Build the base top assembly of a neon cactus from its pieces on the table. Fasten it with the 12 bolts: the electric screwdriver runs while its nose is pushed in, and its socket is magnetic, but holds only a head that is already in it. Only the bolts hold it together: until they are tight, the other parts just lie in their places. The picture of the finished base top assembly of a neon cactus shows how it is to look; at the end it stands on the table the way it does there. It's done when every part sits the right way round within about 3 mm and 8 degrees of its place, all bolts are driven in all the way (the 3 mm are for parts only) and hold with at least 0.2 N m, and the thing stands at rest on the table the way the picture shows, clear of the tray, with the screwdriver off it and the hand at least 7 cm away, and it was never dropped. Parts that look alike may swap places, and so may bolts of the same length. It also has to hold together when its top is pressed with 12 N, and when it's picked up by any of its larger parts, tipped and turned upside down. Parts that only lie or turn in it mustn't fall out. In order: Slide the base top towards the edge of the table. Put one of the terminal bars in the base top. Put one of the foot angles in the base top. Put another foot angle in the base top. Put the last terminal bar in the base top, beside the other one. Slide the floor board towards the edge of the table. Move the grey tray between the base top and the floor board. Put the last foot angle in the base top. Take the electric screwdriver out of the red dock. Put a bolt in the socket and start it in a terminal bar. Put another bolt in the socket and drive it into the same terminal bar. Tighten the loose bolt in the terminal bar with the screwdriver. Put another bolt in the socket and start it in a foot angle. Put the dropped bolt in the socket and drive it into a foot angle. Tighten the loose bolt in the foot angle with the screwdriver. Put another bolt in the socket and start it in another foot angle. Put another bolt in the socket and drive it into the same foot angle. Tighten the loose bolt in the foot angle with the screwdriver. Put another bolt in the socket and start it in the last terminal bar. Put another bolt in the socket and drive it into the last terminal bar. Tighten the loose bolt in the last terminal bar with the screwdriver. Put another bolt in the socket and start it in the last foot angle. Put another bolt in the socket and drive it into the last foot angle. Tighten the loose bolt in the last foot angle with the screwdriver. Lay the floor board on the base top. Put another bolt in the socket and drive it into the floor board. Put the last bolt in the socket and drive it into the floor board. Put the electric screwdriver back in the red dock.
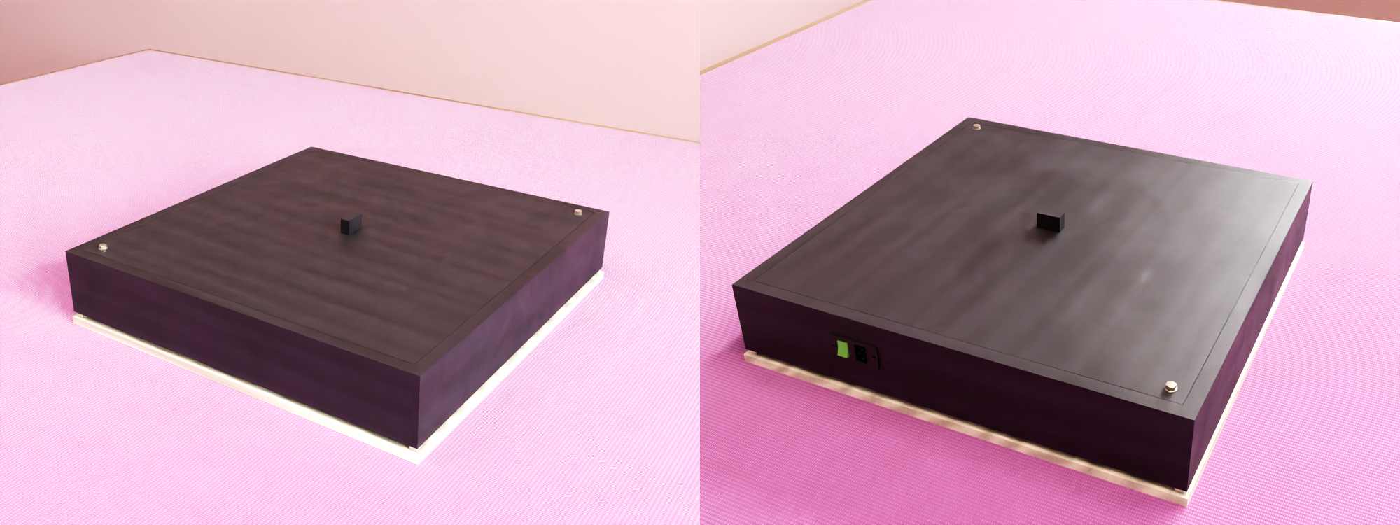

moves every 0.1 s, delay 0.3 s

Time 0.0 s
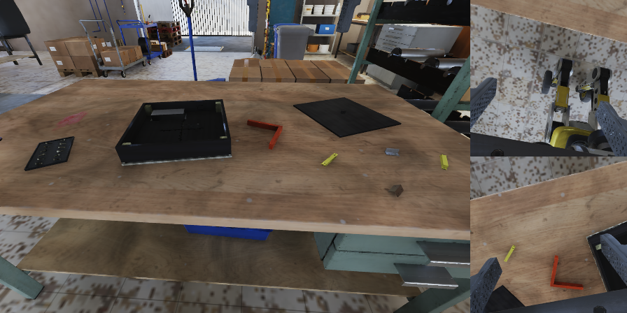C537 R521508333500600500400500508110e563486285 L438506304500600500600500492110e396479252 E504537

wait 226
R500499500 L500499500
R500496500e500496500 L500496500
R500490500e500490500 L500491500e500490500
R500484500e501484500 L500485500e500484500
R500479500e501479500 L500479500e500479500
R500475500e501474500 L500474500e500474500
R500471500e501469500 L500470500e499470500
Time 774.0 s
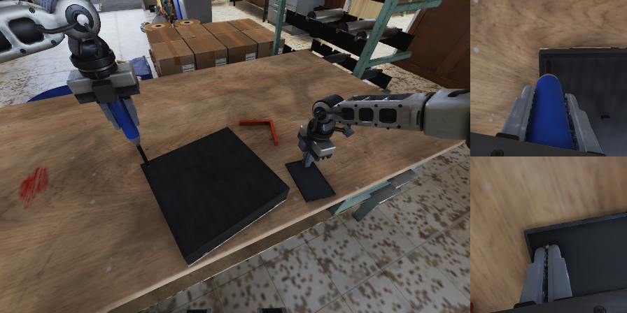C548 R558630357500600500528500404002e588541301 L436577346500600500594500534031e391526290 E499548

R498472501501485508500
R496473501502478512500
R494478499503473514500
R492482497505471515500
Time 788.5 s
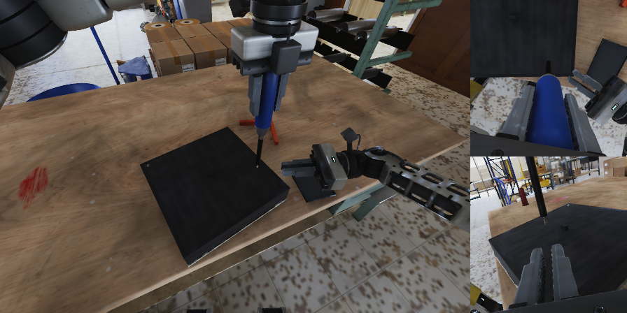C548 R533598328401510500500500600010e611570263 L513556328500600500594500534031e445512308 E499548

R544495501 L535503496
R542495501 L534508497
R533496501 L523517498
R522498501 L511523499
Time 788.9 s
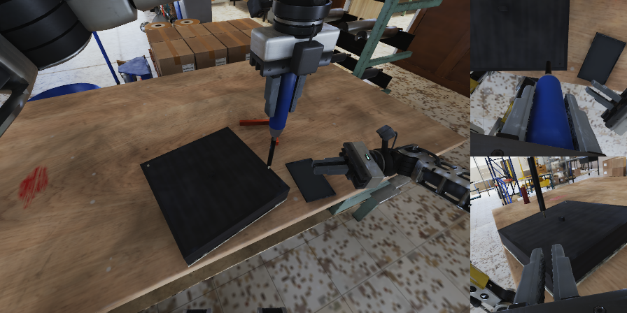C548 R552596328401510501501500600010e614566260 L523556327500600500594500534031e455512306 E499548

R510499501 L503521500
L501514499
L500506499
hold
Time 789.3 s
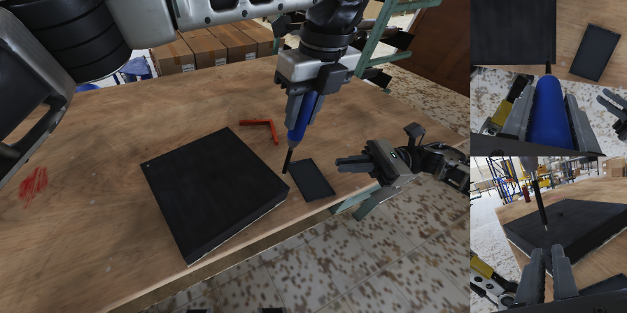C548 R563595328401510500501500600010e615564260 L530565327500600500594500534031e461516306 E499548

L500499500
hold
hold
hold
hold
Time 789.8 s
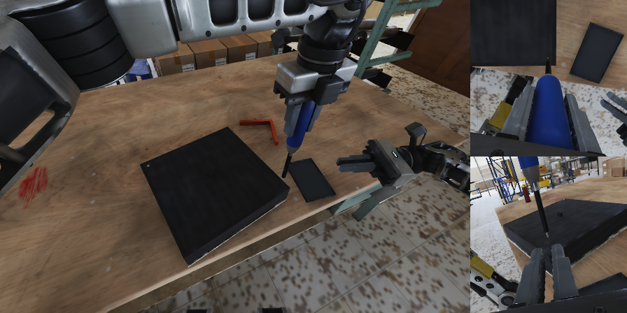C548 R562595328401510500500500600010e615564260 L530566326500600500594500534031e461517306 E499548

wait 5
L500502500
L500505500
L499510500
L499512500
L499512499
L500511499
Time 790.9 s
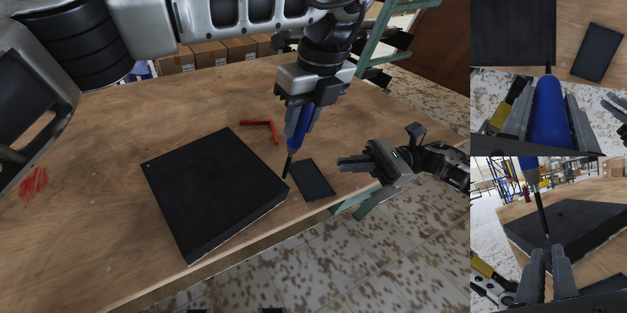C548 R562595328401510500500500600010e615564260 L530568326500600500594500534031e461519307 E499548

L499509500
L499506500
L499503500
L500504500
